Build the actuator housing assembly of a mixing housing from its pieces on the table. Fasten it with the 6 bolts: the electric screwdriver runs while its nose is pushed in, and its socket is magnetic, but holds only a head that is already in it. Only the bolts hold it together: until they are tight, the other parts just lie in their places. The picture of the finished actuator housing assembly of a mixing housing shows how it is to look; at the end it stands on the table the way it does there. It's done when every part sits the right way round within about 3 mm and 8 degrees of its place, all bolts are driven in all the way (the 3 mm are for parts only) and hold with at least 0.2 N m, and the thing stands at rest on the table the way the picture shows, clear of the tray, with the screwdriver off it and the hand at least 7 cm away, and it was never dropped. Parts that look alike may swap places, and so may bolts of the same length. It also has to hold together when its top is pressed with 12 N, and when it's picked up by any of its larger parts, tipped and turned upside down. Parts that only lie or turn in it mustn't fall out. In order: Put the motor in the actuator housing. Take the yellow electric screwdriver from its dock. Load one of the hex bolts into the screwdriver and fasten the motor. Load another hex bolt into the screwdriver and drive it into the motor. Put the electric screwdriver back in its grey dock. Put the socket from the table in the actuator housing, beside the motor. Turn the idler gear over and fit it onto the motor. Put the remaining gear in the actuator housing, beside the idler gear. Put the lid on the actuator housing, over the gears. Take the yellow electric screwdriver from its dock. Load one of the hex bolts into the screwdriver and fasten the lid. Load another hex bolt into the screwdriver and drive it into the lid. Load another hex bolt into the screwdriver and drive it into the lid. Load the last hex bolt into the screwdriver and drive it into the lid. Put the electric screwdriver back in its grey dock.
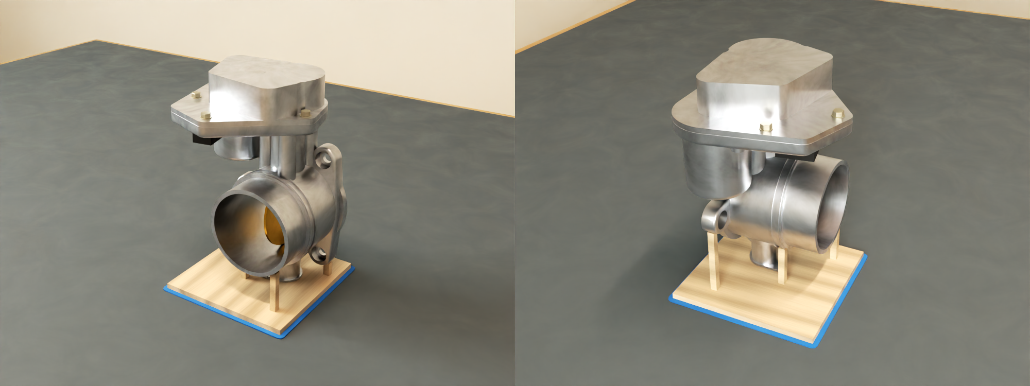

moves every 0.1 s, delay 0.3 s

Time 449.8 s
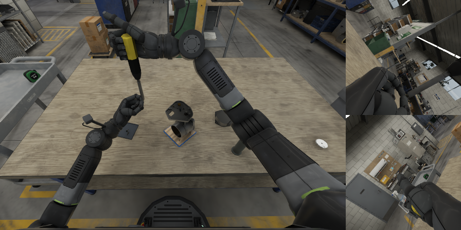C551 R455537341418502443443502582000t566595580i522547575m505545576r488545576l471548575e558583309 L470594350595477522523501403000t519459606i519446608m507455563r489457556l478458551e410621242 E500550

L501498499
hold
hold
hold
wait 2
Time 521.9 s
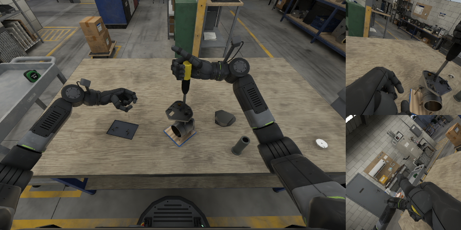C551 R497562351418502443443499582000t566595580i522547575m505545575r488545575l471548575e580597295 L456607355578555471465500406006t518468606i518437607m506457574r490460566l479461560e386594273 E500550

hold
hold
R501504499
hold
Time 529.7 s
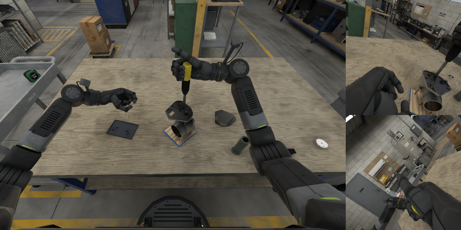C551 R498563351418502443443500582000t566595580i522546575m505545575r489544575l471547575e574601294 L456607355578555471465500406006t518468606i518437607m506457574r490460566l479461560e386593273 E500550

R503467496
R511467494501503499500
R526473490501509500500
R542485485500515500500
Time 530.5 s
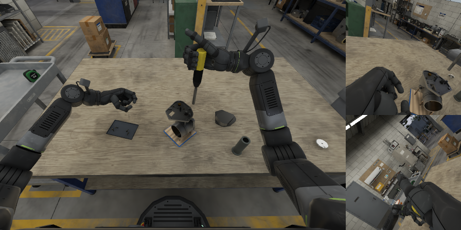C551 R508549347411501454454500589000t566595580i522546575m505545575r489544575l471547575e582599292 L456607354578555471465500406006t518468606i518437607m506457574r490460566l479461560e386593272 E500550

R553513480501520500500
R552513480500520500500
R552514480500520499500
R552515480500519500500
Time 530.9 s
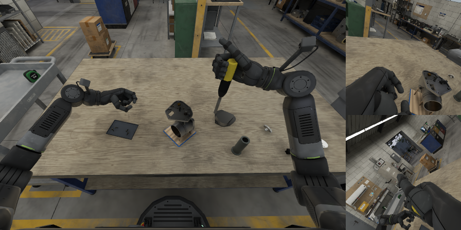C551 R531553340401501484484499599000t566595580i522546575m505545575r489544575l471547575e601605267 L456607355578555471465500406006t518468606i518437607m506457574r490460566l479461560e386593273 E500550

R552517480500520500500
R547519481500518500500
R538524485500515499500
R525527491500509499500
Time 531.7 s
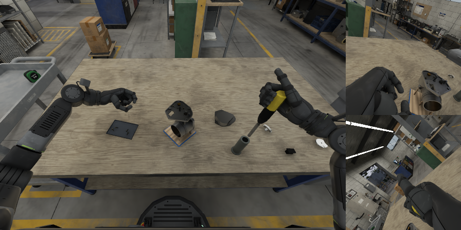C551 R562569330403501526526499597000t566595580i522546575m505545575r489544575l471547575e601612228 L456607355578556471465500406006t518468606i518437607m506457574r490460566l479461560e386593273 E500550

R500500500
hold
hold
hold
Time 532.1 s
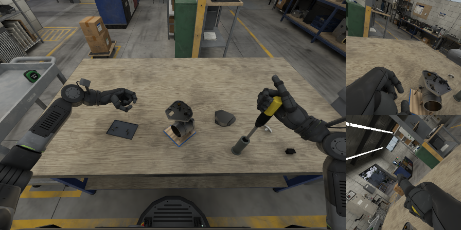C551 R562572330403501526526499597000t566595580i522546575m505545575r489544575l471547575e599613227 L456607355578556471465500406006t518468606i518437607m506457574r490460566l479461560e386593273 E500550

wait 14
R499504500
R498512499
R498521499
R499526498
R499530499
R499532500
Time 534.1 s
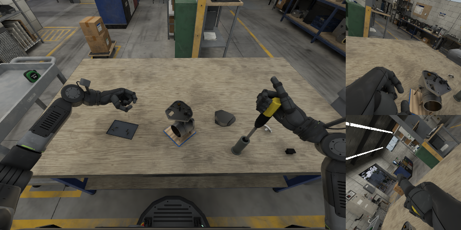C551 R562575330403501526526499597000t566595580i522546575m505545575r489544575l471547575e597615225 L456607355578556471465500406006t518468606i518437607m506457574r490460566l479461560e386593273 E500550

R498532500
R498531500
R499526500
R500521501499500499500
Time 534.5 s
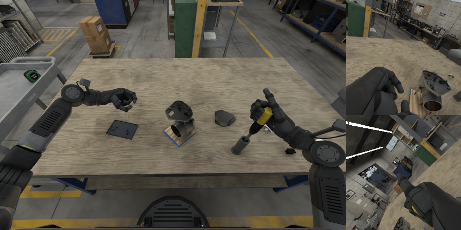C551 R561587330403500526526499597000t566595580i522546575m505545575r489544575l471547575e590618222 L456607355578556471465500406006t518468606i518437607m506457574r490460566l479461560e386593273 E500550

R500513501
R500505500
Rm500500496
hold
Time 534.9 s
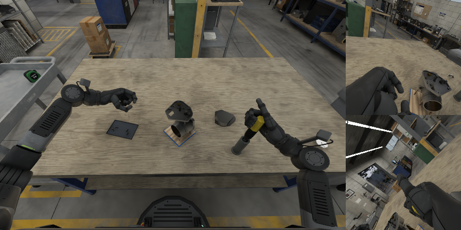C551 R561597330403500526526500597000t566595580i522546575m505545575r489544575l471547575e586620221 L456607355578556471465500406006t518468606i518437607m506457574r490460566l479461560e386593273 E500550

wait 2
R500500500
R500502500
R500503500
R500504500
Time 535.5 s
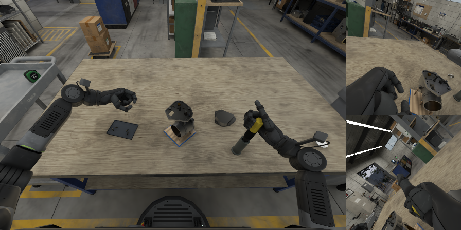C551 R561598330403501526526500597000t566595580i522546575m505545575r489544575l471547575e586620220 L456607355578556471465500406006t518468606i518437607m506457574r490460566l479461560e386593273 E500550

R501504500
R501505500
R501504500
R501504500
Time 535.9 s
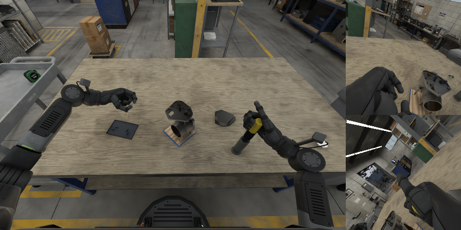C551 R561599330403501526526500597000t566595580i522546575m505545575r489544575l471547575e585620220 L456607355578556471465500406006t518468606i518437607m506457574r490460566l479461560e386593273 E500550

R500505500
R500505499
R500499500
hold
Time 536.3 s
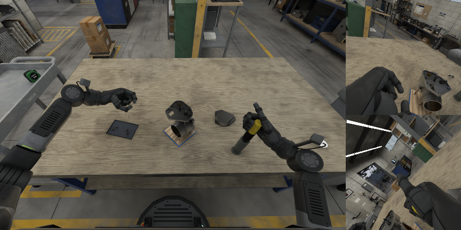C551 R561601330403501526526500597000t566595580i522546575m505545575r489544575l471547575e584620220 L456607355578556471465500406006t518468606i518437607m506457574r490460566l479461560e386593273 E500550

hold
hold
hold
hold
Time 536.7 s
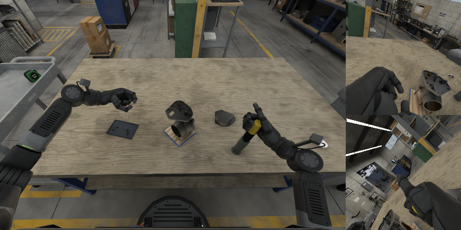C551 R561601330403502525525499597000t566595580i522546575m505545575r489544575l471547575e585620220 L456607355578555471465500406006t518468606i518437607m506457574r490460566l479461560e386593273 E500550

hold
R500499499500500500500
Ri500503506m500503507r500503506l500502503
Ri500516521m500517523r499515521l499509510
Ri501527526m500536534r499527527l498519515
R500500500i501525519m500533525r498530521
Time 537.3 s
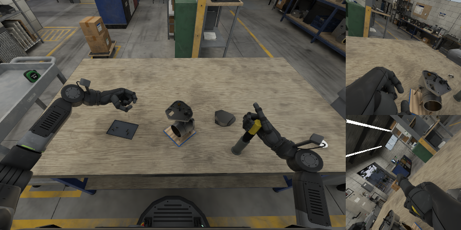C551 R561601330403501526526500597000t566595580i522546575m505545575r489544575l471547575e584620220 L456607355578556471465500406006t518468606i518437607m506457574r490460566l479461560e386593273 E500550

Ri501515508
Ri501510503m500508502l499505501
hold
hold
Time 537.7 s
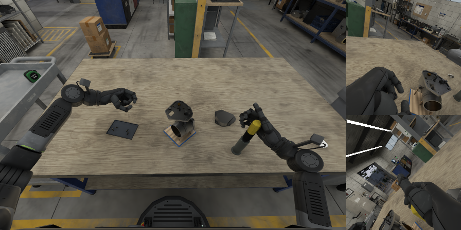C551 R561601330403501525525499597000t565595580i522571601m505576609r487570603l469563590e584620220 L456607355578556471465500406006t518468606i518437607m506457574r490460566l479461560e386593273 E500550

hold
hold
hold
R501500501t499500500
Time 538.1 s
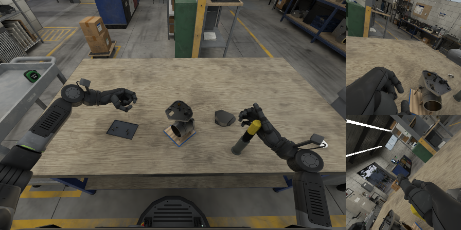C551 R561601330403501526526500597000t565595580i523580604m505584611r486578605l468568591e585620220 L456607355578556471465500406006t518468606i518437607m506457574r490460566l479461560e386593273 E500550

R507499503
R514498506
R517492508
R515484508
R509468505
R504455502
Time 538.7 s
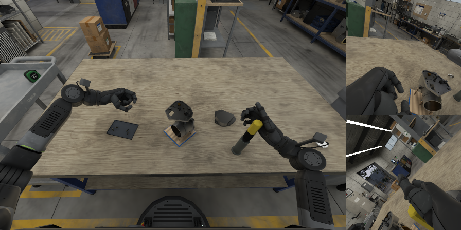C551 R565600332403501526526500597000t564596580i523580604m505584611r486578605l468568591e587620223 L456607355578556471465500406006t518468606i518437607m506457574r490460566l479461560e386593273 E500550

R502448500t501500500
R502451499
R501462499
R501473500
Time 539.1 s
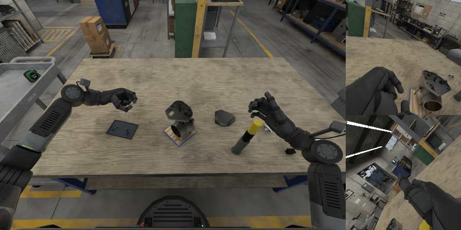C551 R568585333403501526526500597000t564596580i523580604m505584611r486578605l468568591e595616226 L456607355578556471465500406006t518468606i518437607m506457574r490460566l479461560e386593273 E500550

R500485501
hold
hold
hold
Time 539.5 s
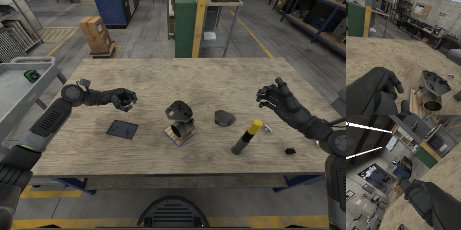C551 R568574333403501526526500597000t565595580i523580604m505584611r486578605l468568591e601612229 L456607355578556471465500406006t518468606i518437607m506457574r490460566l479461560e386593273 E500550

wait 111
Rt502498502i500501503
Rt511478515i500506512m500503504r500496499
Rt505447533i500517518m501508508r501480491l501494497
Rt477421541i500523514m501514511r503467476l505478488
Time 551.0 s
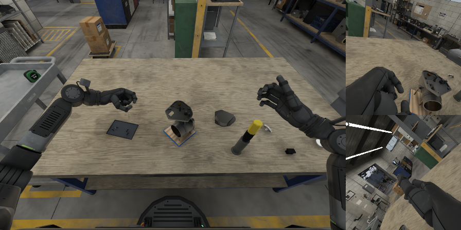C551 R568574333403501526526500597000t565595580i523581605m505584611r486578605l468568591e601612229 L456607355578556471465500406006t518468606i518437607m506457574r490460566l479461560e386593273 E500550

Rt443416527i500514507m501518510r503470466l509474476
Rt452445511i500503502r502484473l512482475
Rt469472498i500501500r501495486l507493484
Rt488490497r501499495l502498494
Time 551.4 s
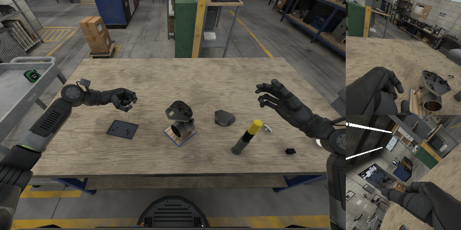C551 R568574333403501526526500597037t569545613i524600623m506593620r487557594l466557586e601612229 L456607355578556471465500406006t518468606i518437607m506457574r490460566l479461560e386593273 E500550

Ri500501500l501500497
Rr500500499l500500498
hold
Ri500501500
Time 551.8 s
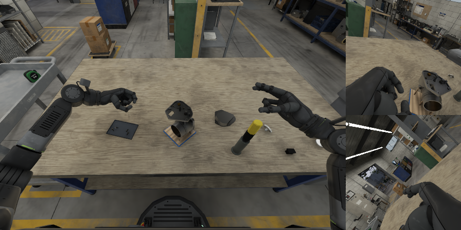C551 R568574333403501526526500597096t517488623i524606624m506606625r490541567l479539562e601612229 L456607355578556471465500406006t518468606i518437607m506457574r490460566l479461560e386593273 E500550

hold
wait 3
R503500499500500499500t500509502i500496501m500497500 L499497500
R510503498499499495500t500515502i500490501m500491500 L496489499501500502500
R520508498499499490500t500515501i500489500m500489500 L493479498501500504500
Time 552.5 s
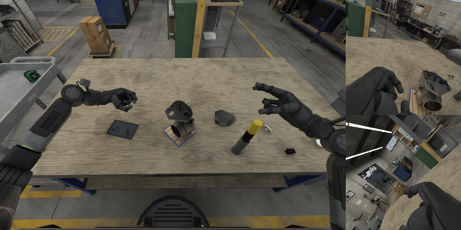C551 R568574333403501526526500597096t515488623i524605625m506606625r490540566l478539560e601612229 L456607355578556471465500406006t518468606i518437607m506457574r490460566l479461560e386593273 E500550

R531513496498498483500t500511500i500493499m500489500 L489469497502500505500
R539518495497497479500t499510500i500492499m500488500 L488466497502500506500
R546522494496497475500t499512500i500489500m500488500 L488469497502500505500
R547525494496497473500t500512500i500488500m500488500 L492477498502500504500
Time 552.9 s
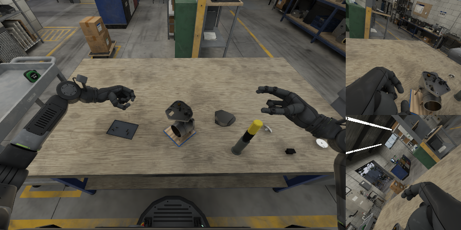C551 R573576332404510525525498597076t516503625i523593626m506596625r490540566l478539560e604611228 L454602354576558472465500406006t518468606i518437607m506457574r490460566l479461560e384591273 E500550

R547528494496497472500t500509500i500488500m500488500 L495488499501500502500
R545530494496496471500t501503499i500498499m500497499l501500499 L498495500
R542533494496496472500t501515497i500492499m500492498r500500497l501500498
R540533495496497472500t502528492i499486497m500486496l501500497
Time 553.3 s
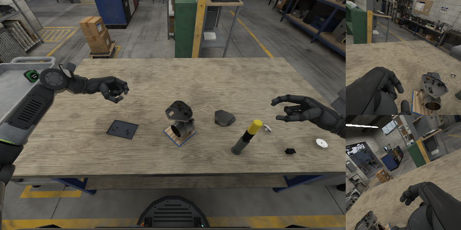C551 R593588329413546519519495598046t515518625i523578626m506579626r490540566l478539560e614600227 L450591353572564474466501406006t518468606i518437607m506457574r490460566l479461560e380585274 E500550

R538536496496497472500t503531490i499483497m500484496r500500497
R535537497496497472500t499488503i501503501m500503502r500500502l500500502
R534539496496496472500r500500502l500500502
R535539495496497472500r500500502
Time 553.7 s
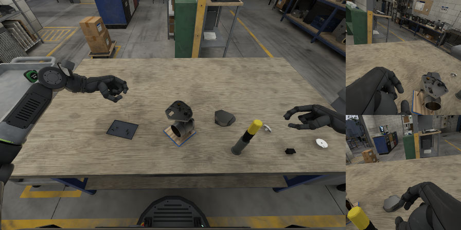C551 R610602327435575512513495599005t517544618i523563623m506564622r490540563l479539557e620593226 L450591353572564474466500406006t518468606i518437607m506457574r490460566l479461560e380585274 E500550

R537541495496497472500r500500501
R536541496496497472500i500501500e505491496
R535540497496497473500
R531540497497497475500
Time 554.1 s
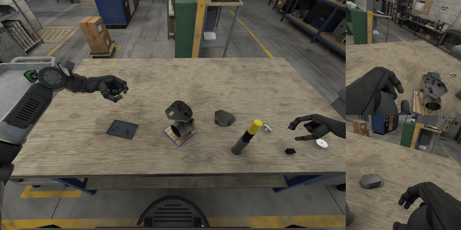C551 R624616325462592506507497600036t515522625i524572625m506573625r490540566l479539559e622590226 L450591353572564474466500406006t518468606i518437607m506457574r490460566l479461560e380585274 E500550

R521540497498498483500
R510538497499499490500
R503531499
R500523500
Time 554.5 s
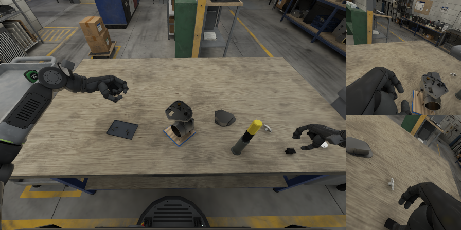C551 R639635323497600500501500600038t515521625i524573625m506573625r490540566l479539559e623588225 L450591353572564474466500406006t518468606i518437607m506457574r490460566l479461560e380585274 E500550

R499511500
R499503500
hold
hold
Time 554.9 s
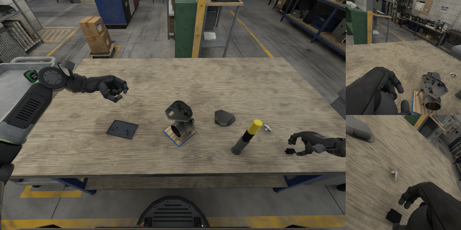C551 R640644323501600499501501600038t515521625i524573625m506573625r490540566l479539559e621591225 L450591353572564474466500406006t518468606i518437607m506457574r490460566l479461560e380585274 E500550

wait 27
R500501500
R500507501
R500513501
R499514500
R499511500
